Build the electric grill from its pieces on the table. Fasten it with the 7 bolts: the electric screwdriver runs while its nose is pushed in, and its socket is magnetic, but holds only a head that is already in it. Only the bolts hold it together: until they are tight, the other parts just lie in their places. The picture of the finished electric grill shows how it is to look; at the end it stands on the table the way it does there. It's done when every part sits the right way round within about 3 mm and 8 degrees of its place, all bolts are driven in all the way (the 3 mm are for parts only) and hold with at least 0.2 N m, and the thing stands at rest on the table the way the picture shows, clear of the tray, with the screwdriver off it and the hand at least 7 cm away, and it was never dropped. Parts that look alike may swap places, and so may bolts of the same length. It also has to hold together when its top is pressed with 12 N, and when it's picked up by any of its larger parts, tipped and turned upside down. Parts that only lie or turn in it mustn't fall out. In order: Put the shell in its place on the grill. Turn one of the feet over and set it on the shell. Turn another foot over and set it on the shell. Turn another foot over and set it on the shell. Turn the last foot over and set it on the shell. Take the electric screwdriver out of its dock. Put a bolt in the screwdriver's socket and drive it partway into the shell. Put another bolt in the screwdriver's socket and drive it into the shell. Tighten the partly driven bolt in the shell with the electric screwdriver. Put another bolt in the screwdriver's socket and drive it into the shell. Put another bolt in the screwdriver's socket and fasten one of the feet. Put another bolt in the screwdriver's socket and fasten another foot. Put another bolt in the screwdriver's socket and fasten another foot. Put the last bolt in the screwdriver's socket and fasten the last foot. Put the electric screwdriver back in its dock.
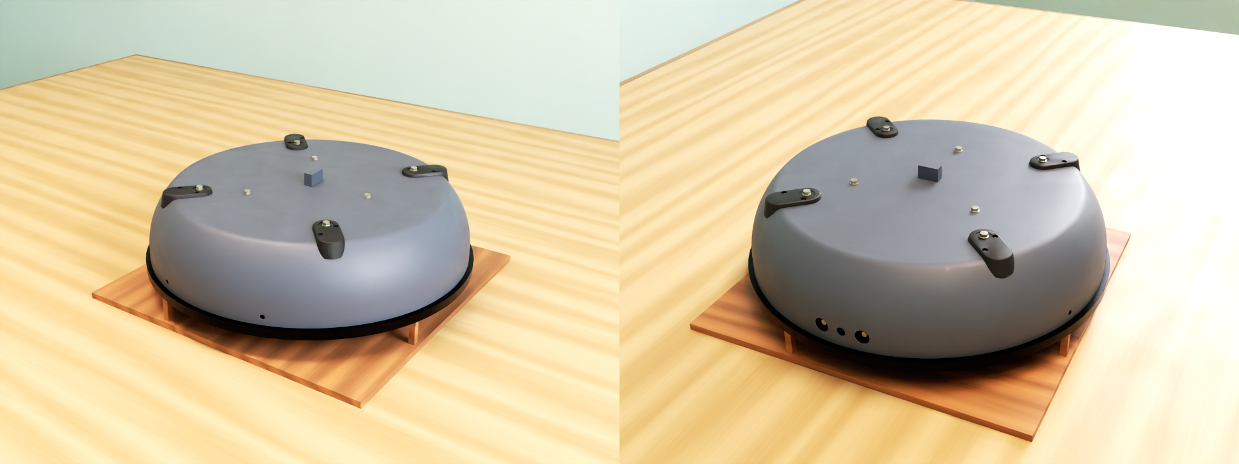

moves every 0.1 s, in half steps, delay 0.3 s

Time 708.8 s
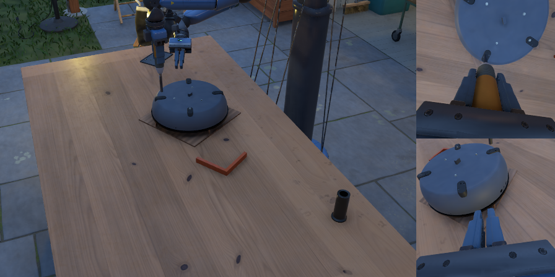C536 R466745715495554416400500506010e539678780 L453708659501600500539500408034e530647675

hold
hold
hold
hold
L500496500
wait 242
R501502501503496506500 L503488503
R504506501509488514500 L506472506503502500500
R508510500517478525500 L510452507507502501500
R513516498523468536500 L514430508511502503500
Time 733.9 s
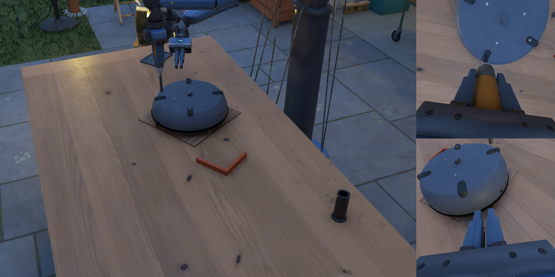C536 R466745715495554416400499505010e539678780 L453708659501600500539500408034e530647675

R514520497528462543500 L519416510513502501500
R514520497529458545500 L520406511514504503500
R513518498528456543500 L520406514516502512500
R510518501523458539500 L526418519519500529500
R511516503522460538500 L536432526526500542500
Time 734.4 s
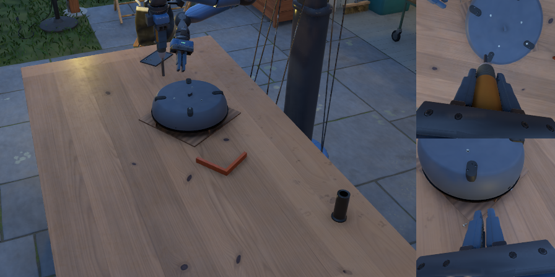C536 R469749714497569428408470475010e539678781 L456691661499600509537509408034e532649674

R511514500522458541500 L557452539542506537500
R511514497523454542500 L577476550554514527500
R511516497522450541500 L583506549557522516500
R508516497522450541500 L579534545550526509500
R507516498522450541500 L559562534537520508500
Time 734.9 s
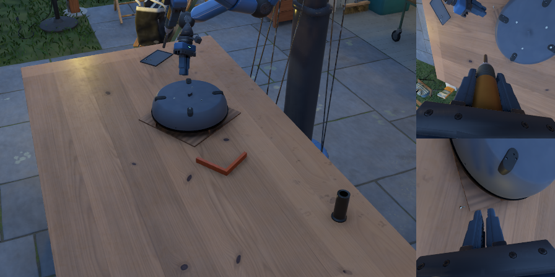C536 R472755714493584446449450430010e541678782 L469673670471586542524549416034e550663671

R507516498522448541500 L537584525526514508500
R507516498522448541500 L524592518517508508500
R508514497520448539500 L520590514511502508500
R510514496519448538500 L519584510510500510500
R508514494520448539500 L517574508507500510500
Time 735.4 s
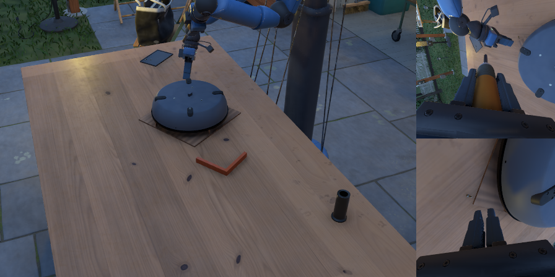C536 R474759713482589459510460409010e543678783 L483691679474565571506575434034e567671673

R507512496520448539500 L513554507506500506500
R507510496519450535500 L509532503504502504500
R506508497515462528500 L504514501
R503506497509474520500
R503502497504486510500
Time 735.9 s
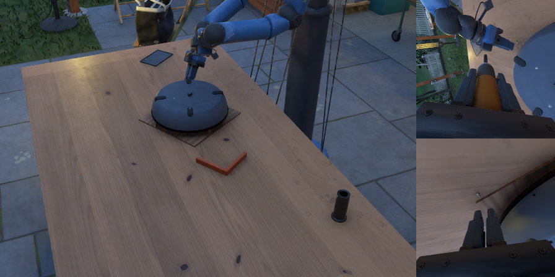C536 R476763711469588464564491423010e544678785 L487709681471558576499580439034e574674676

hold
R500498500
hold
hold
hold
hold
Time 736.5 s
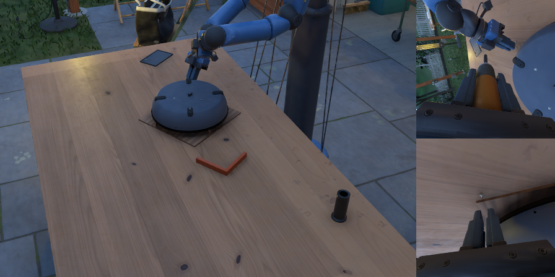C536 R477764711465586463573500432010e544678786 L487710681471558576499579439034e574674676

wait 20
R501506501
R501518501500498500500
R500524503
R500524503500498500500
R500520503
R499514501
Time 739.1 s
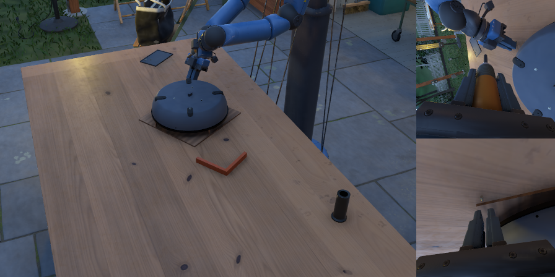C536 R477767711466586463574500432010e543678784 L487710681471558576499579439034e574674676

R500510500
R503508500
R503506500500500500490
hold
hold
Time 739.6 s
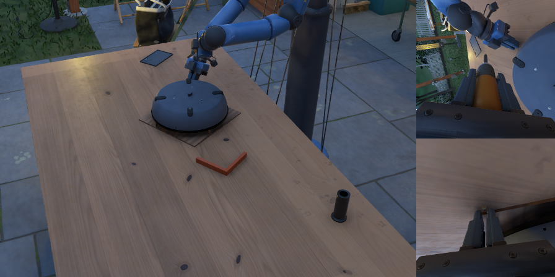C536 R477771711466586463574500433010e542678783 L487710681471558576499579439034e574674676

hold
hold
hold
hold
hold
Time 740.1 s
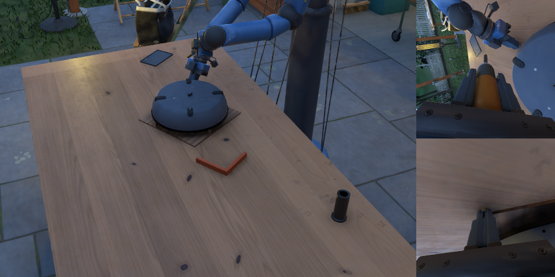C536 R477772711466586463574500433001e542678783 L487710681471558576499579439034e574674676

R499494501
R499484501
R500472503500502497500
R500464506498506493500
R502468516495518482500
R502482532492534468500
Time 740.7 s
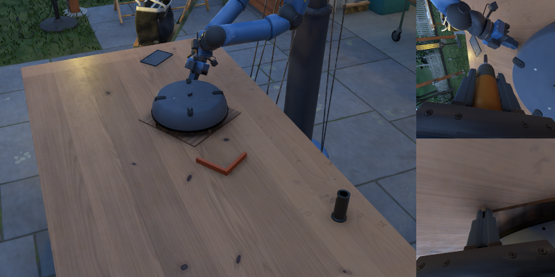C536 R477769711466586463574500432002e543678784 L487710681471558576499579439034e574674676

R502490538488544458500
R502492535484546454500
R500490528482544452500
R499488518479542452500
R499486507477540452500
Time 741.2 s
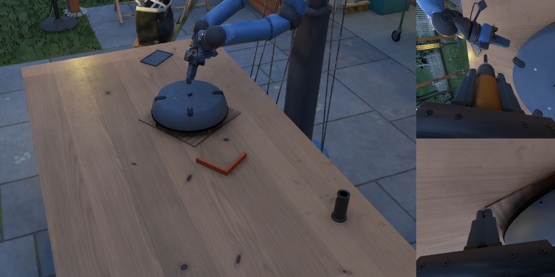C536 R477763718481591463549477416002e545678785 L487710681471558576499579439034e574674676

R497486497477540452500
R494486489477540452500
R494486483477542452500
R493484482477540452500
R491484480477540452500
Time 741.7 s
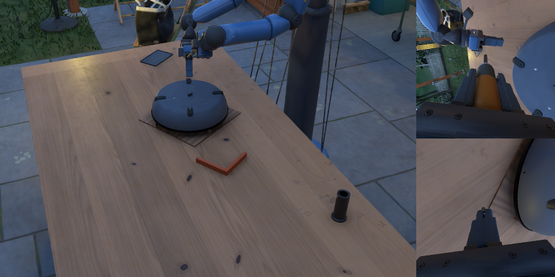C536 R476760721505585447495447415002e540678781 L487710681471558576499579439034e574674676

R490484482477540452500
R490484482477540452500
R488482480477540452500
R487482482474538452500
R486482483474538452500
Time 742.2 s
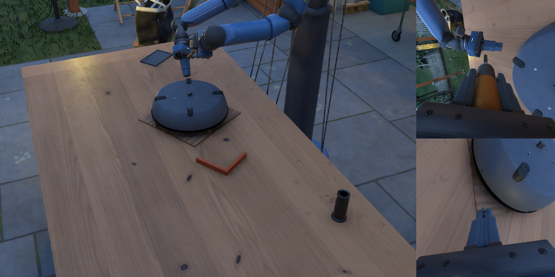C536 R474756716515565425440446441002e531677778 L487710681471558576499579439034e574674676

R484482485474538452500
R484482485472538454500
R486482486472536457500
R486484489477530464500
R490488493484522473500
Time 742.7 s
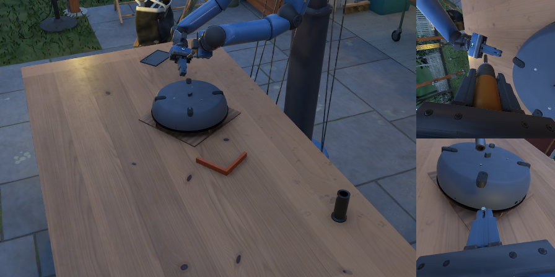C536 R470751711507538408405474482002e523676777 L487710681471558576499579439034e574674676

R496492496490514485500
hold
R500500500499500499500
hold
hold
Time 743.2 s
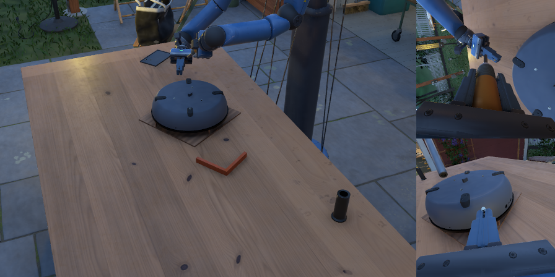C536 R467748709494521402400499506002e522676777 L487710681471558576499579439034e574674676

hold
hold
hold
hold
hold
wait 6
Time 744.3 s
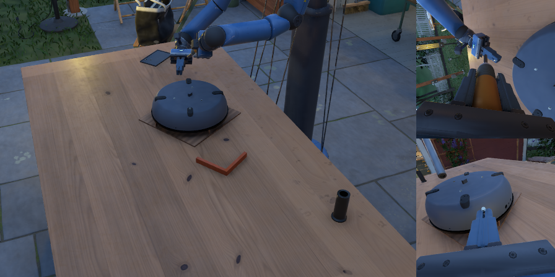C536 R467748709494521402400499506002e521676777 L487710681471558576499579439034e574674676

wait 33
R506498503 L499498504499500499500
R519498510 L493500513491504492500
R531500516503500500500 L485500524481508482500
R544502523508496497500 L474500539468510475500
R549506525520492494500 L465498547460510472500
R539510521538490492500 L460500553451508473500
R519512512551494493500 L457498553446506475500
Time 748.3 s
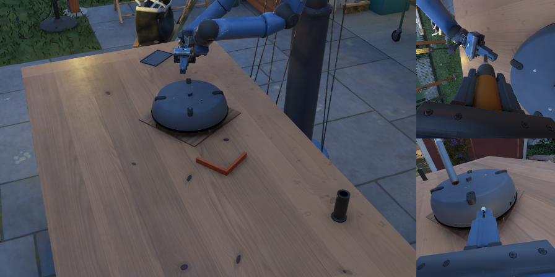C536 R473748712496525403400500504002e531677779 L484711686483572568505569428034e568672677

R493514504554502499500 L456494555443504481500
R472510495545508505500 L456492552446502490500
R459504485526508505500 L460490547452500498500
R454500481510504504500 L467490537460498501500
R463500484 L475492526473498502500
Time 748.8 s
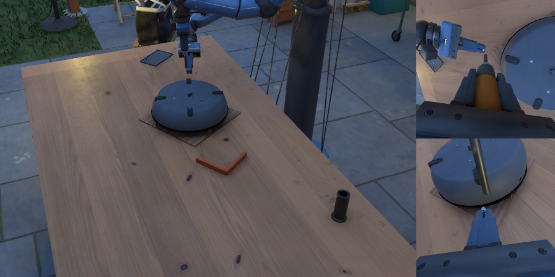C536 R475752714498563422400502504002e543678782 L472710701503597523511523403034e549664688

R477500489 L485494516486500503500
R491500494 L494496506493500502500
R500498497
hold
hold
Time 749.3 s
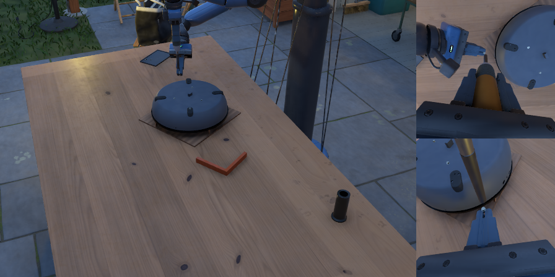C536 R467752711496566425400500505002e536678779 L465709708502600500512499401034e543660697

L501498501
hold
hold
hold
hold
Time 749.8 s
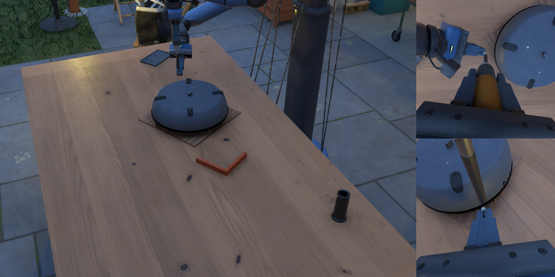C536 R467752710496566425400500506002e536678779 L466709708502600500512499401034e544660697

hold
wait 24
R500492497
R497484494
R497482494
R500486497
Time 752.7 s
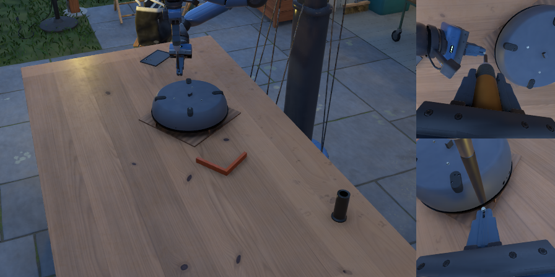C536 R467751710496566425400500506002e537678780 L466709708502600500512500401034e544660697

R500488500
R500492500
R500494500
R500492500
hold
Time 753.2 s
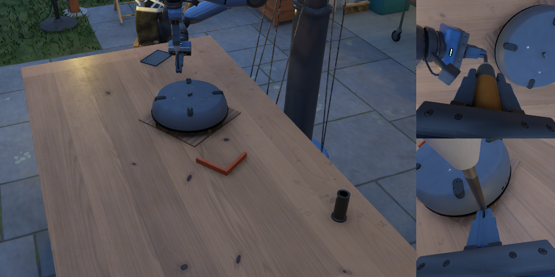C536 R466748710496566425400500505002e537678780 L466709708502600500512500401034e544660697

hold
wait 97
R500500500500500500514
R500500500500500500508
hold
R501498501
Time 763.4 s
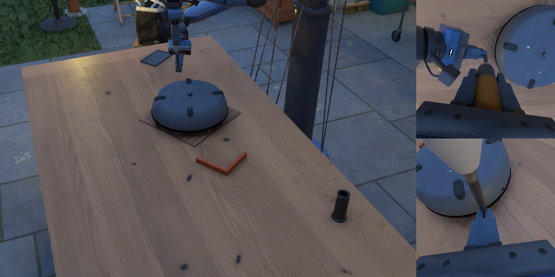C536 R466747709496566425400500505002e537678780 L466709708502600500512500401034e544660696

hold
hold
hold
hold
R501498504
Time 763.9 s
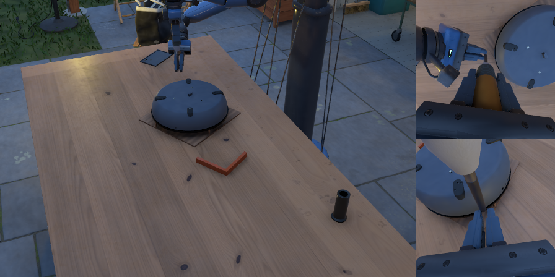C536 R466747710496566425400500506010e538678780 L466709708502600500512500401034e544660697

R502494513
R503492520 L500492500
R503492520 L500482497
R502492516 L497478483
L489486456
L483498434
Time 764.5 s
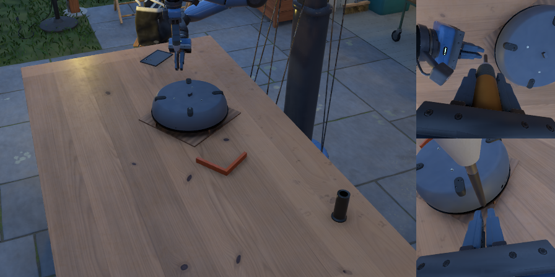C536 R466746713495566425400500506010e539678781 L466708707502600500512500401034e543660696

L479504418
L476504413
L477500414
L480498414
L477498414
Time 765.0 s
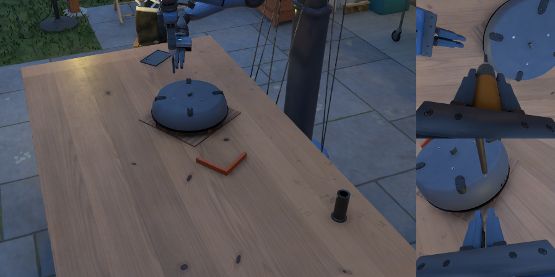C536 R466745714496566425400500505010e540678781 L461707689502600500512500401034e539657689

L479500418
L483502425
L486500437
L491498455
L494498475
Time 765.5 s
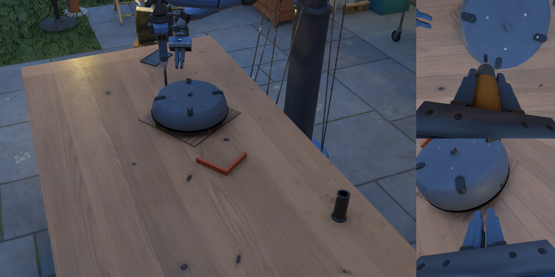C536 R466745714496566425400500506010e540678781 L455708668502600500512500401034e534652681

L498496490
hold
hold
hold
hold
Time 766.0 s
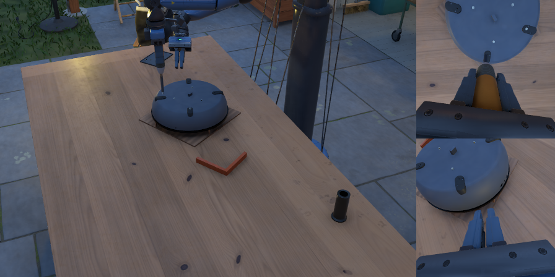C536 R466745714496566425400500505010e540678781 L453708659502600500512500401034e531648675

hold
hold
hold
hold
hold
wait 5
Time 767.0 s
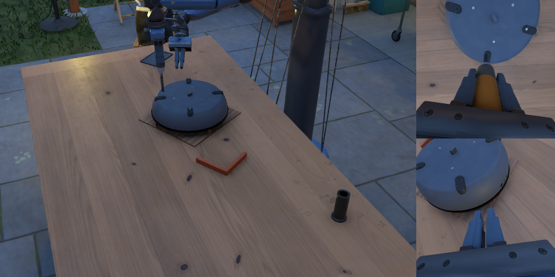C536 R466745714496566425400500505010e540678781 L453709659502600500512500401034e531648675

hold
hold
hold
hold
hold
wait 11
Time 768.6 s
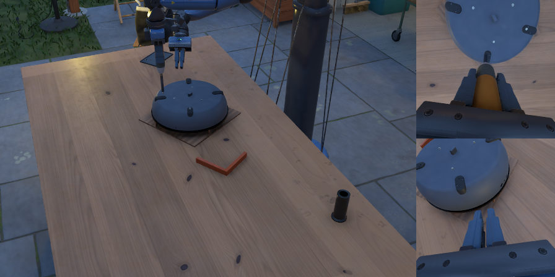C536 R466745714496566425400500505010e540678781 L453709659502600500512500401034e531648675

hold
hold
hold
hold
hold
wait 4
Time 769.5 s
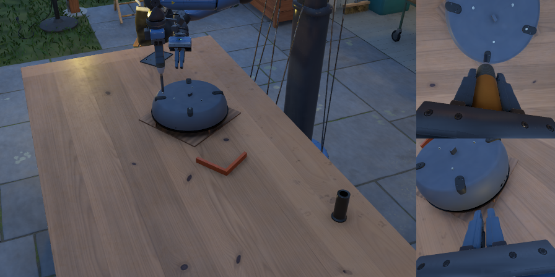C536 R466745714496566425400500505010e540678781 L453709659502600500512500401034e531648675

hold
hold
hold
hold
hold
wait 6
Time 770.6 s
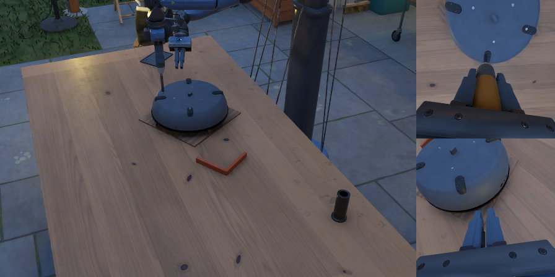C536 R466745714496566425400500505010e540678781 L453709659502600500512500401034e531648675

hold
L501502496
L503508491
L503508491
L501506496
L501506499
L501504501
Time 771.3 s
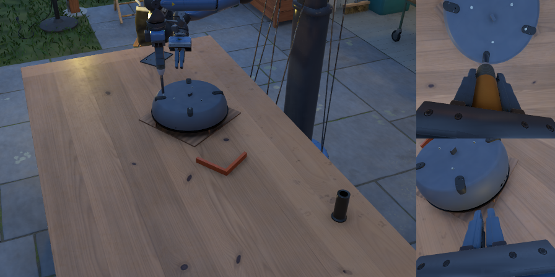C536 R466745714496566425400500505010e540678781 L454710658502600500512500401034e531648675

L501502501
L501502501
hold
L500498500
hold
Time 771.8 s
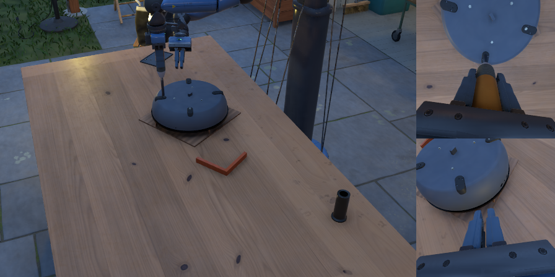C536 R466745714496566425400500505010e540678781 L454712658502600500512500401034e531648675

hold
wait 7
L501500501
L501504501
L501508501
L501512501
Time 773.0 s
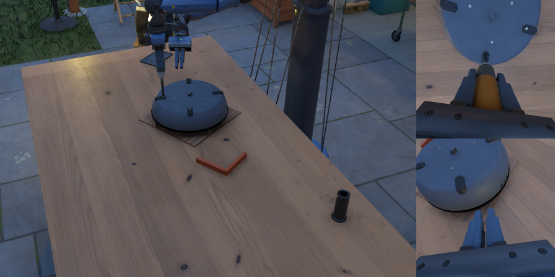C536 R466745714496566425400500505010e540678781 L454712658502600500512500401034e531648675

L500514500
R499500501 L500516500
hold
L501514501501500501500
hold
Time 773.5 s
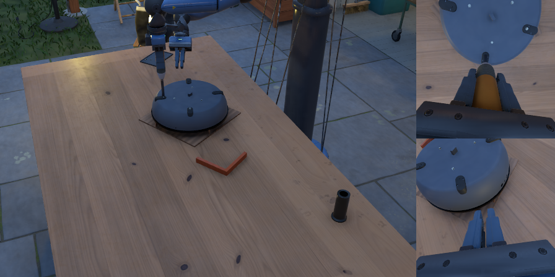C536 R467745714496566425400500505010e540678781 L454714658502600499512499401034e530647674

hold
hold
R499500499
hold
hold
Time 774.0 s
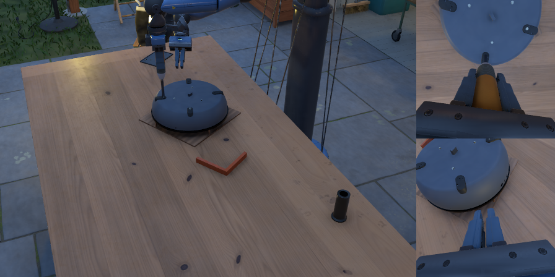C536 R467745714496566425400500505010e540678781 L454714658502600499512499401034e530647675

hold
hold
L500512500
hold
hold
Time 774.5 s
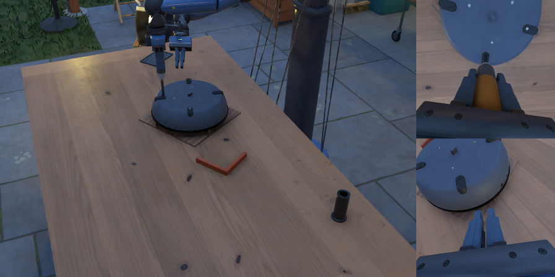C536 R467745714496566425400500505010e540678781 L454714658502600499512499401034e530647675

hold
hold
hold
hold
hold
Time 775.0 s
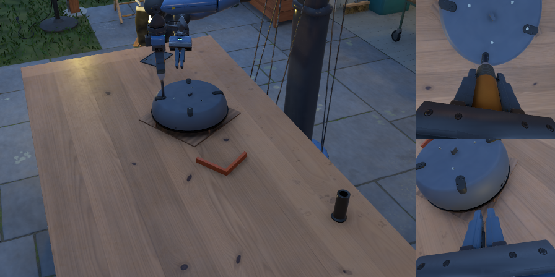C536 R467745714496566425400500505010e540678781 L454714658502600500512499401034e530647674

hold
hold
hold
hold
hold
